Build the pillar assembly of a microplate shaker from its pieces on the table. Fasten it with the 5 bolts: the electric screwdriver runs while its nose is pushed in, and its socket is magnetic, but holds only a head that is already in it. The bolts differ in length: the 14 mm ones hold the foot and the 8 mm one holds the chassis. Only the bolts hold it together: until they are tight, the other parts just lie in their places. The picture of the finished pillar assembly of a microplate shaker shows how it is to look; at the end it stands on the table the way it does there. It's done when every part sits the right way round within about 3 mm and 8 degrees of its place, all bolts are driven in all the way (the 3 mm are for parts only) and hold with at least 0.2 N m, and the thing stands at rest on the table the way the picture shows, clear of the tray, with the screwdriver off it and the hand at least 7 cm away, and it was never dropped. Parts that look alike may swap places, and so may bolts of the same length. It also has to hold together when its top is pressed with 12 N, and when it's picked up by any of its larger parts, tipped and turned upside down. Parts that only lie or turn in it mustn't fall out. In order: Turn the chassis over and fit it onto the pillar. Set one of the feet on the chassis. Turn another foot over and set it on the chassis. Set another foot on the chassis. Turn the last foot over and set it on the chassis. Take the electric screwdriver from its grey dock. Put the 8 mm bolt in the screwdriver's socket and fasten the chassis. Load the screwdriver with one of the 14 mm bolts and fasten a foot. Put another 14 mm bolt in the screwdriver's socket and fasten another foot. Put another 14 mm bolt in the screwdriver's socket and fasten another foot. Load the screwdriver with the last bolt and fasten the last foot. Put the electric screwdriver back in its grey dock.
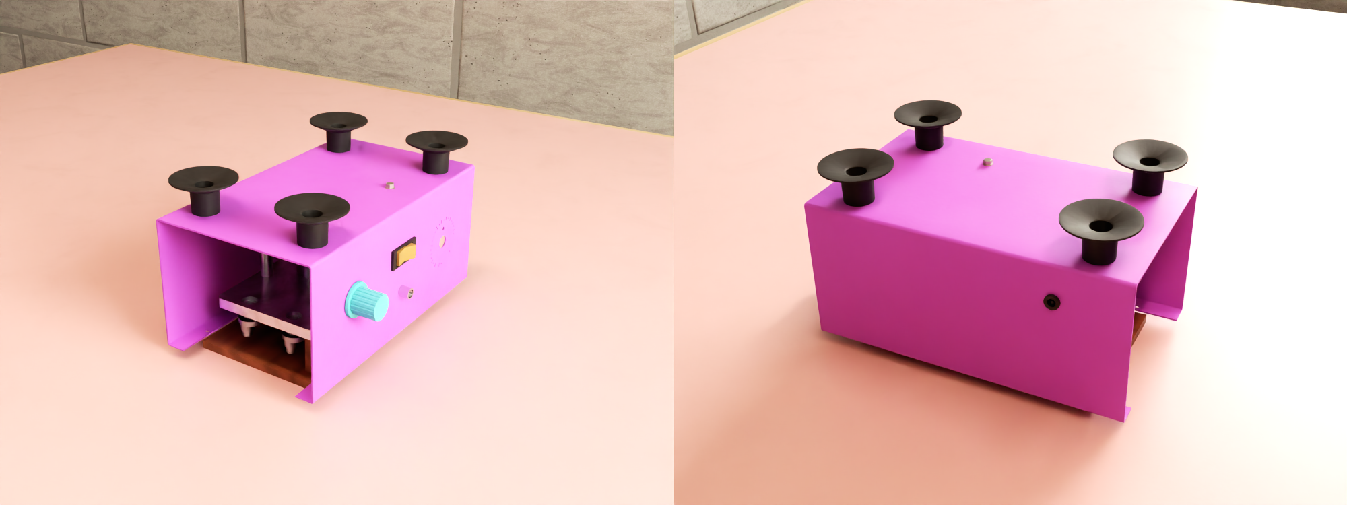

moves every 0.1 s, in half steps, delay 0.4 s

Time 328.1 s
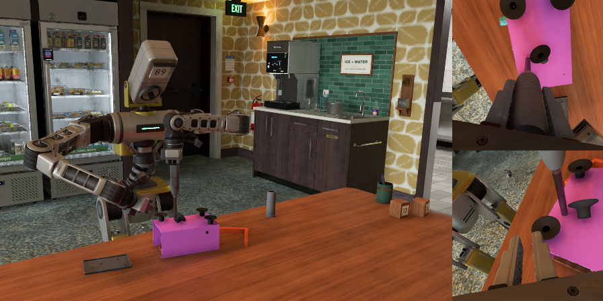C511 R437618607537549579586514451014e353567586 L458597614500600499498499400032e515549657

hold
hold
hold
hold
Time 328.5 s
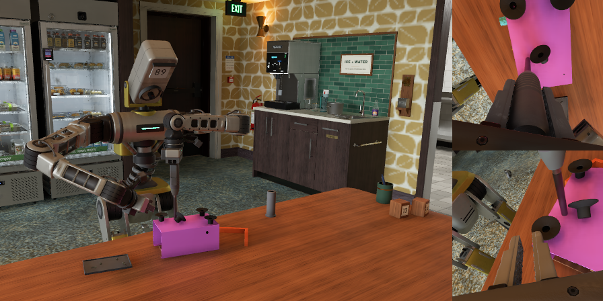C511 R437618607537549579586514451014e353567586 L458597614500600499498499400032e515549657

hold
hold
hold
L499514502
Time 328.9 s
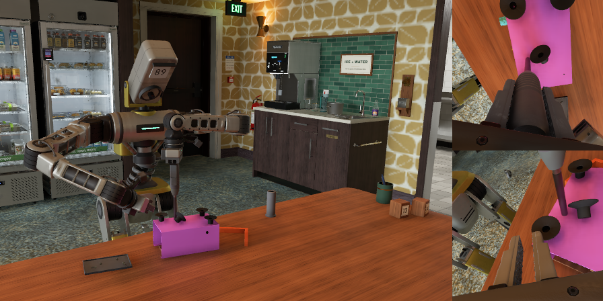C511 R437618607537549579586514451014e353567586 L458597614500600499498499400032e515549657

hold
hold
hold
hold
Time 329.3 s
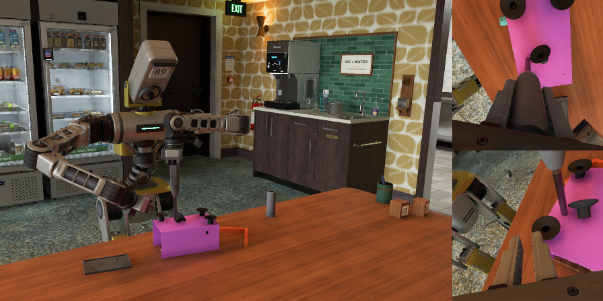C511 R437618607537549579586514451014e353567586 L458597614500600499498499400032e515549657

hold
hold
hold
hold
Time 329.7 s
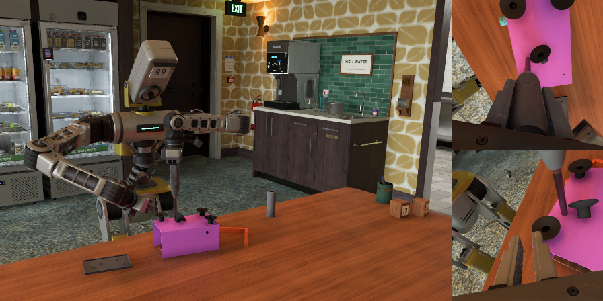C511 R437618607537549579586514451014e353567586 L458597614500600499498499400032e516550657

hold
hold
hold
hold
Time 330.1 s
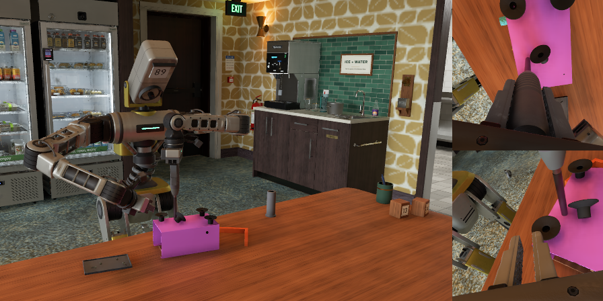C511 R437618607537549579586514451014e353567586 L458597614500600499498499400032e516550657

hold
hold
hold
hold
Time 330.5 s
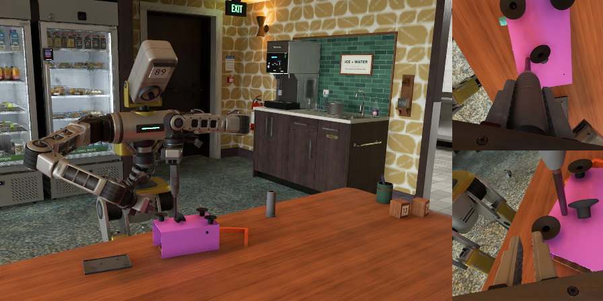C511 R437618607537549579586514451014e353567586 L458597614500600499498499400032e516550657

hold
hold
hold
hold
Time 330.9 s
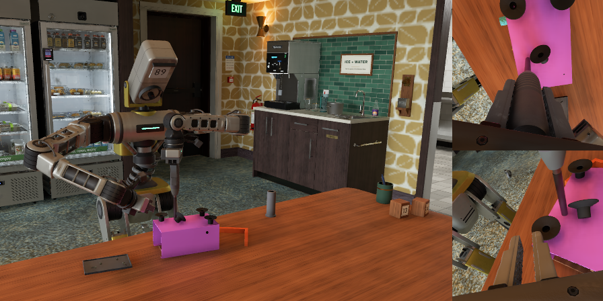C511 R437618607537549579586514451014e353567586 L458597614500600499498499400032e516550657

hold
hold
hold
hold
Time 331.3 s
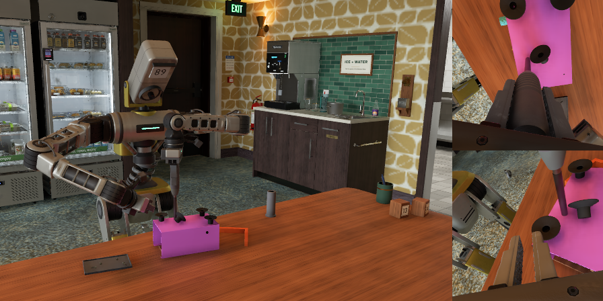C511 R437618607537549579586514451014e353567586 L458597614500600499498499400032e516550657

hold
hold
hold
hold
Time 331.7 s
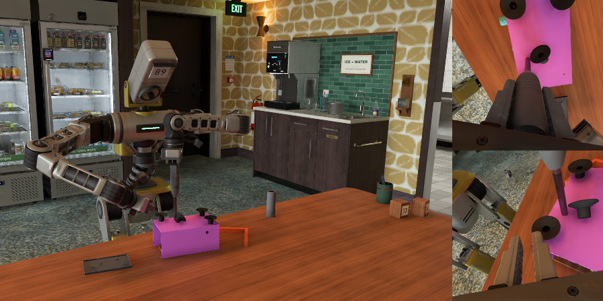C511 R437618607537549579586514451014e353567586 L458597614500600499498499400032e516550657

hold
hold
hold
hold
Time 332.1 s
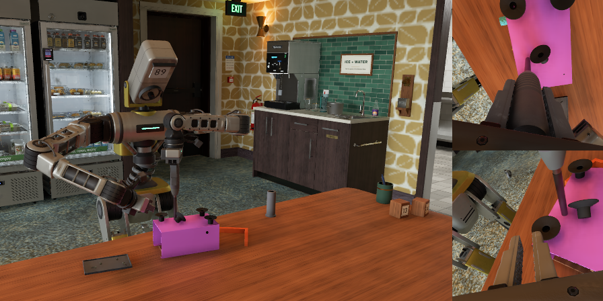C511 R437618607537549579586514451014e353567586 L458597614500600499498499400032e516550657

hold
hold
hold
hold
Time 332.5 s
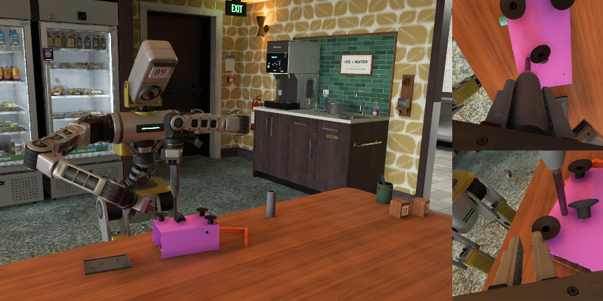C511 R437618607537549579586514451014e353567586 L458597614500600499498499400032e516550657

hold
hold
hold
hold
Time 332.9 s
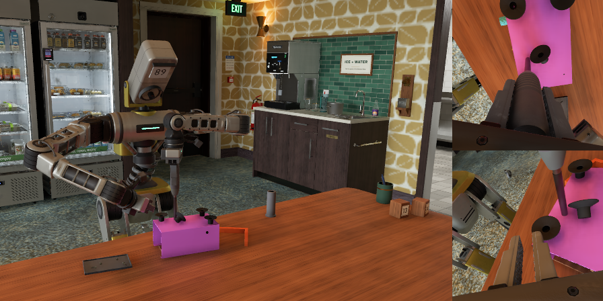C511 R437618607537549579586514451014e353567586 L458597614500600499498499400032e516550657

hold
hold
hold
hold
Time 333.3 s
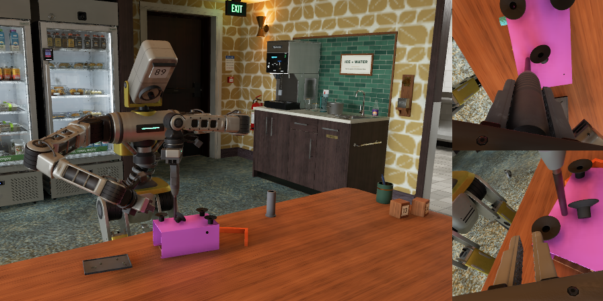C511 R437618607537549579586514451014e353567586 L458597614500600499498499400032e516550657

hold
hold
hold
hold
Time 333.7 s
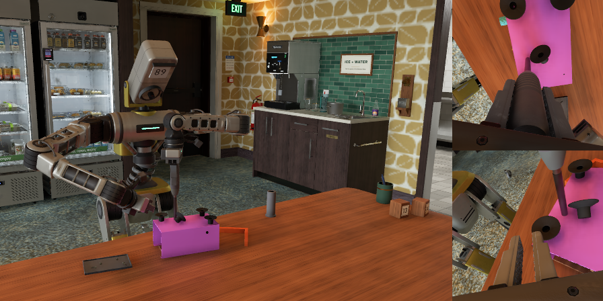C511 R437618607537549579586514451014e353567586 L458597614500600499498499400032e516550657

hold
hold
hold
hold
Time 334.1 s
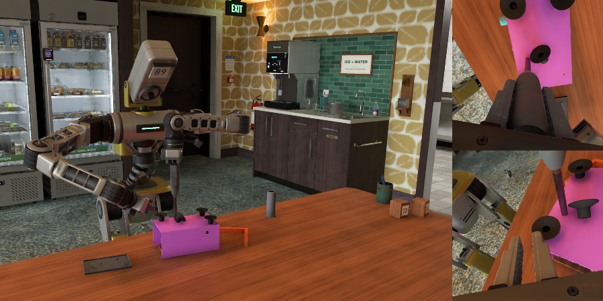C511 R437618607537549579586514451014e353567586 L458597614500600499498499400032e516550657

hold
hold
hold
hold
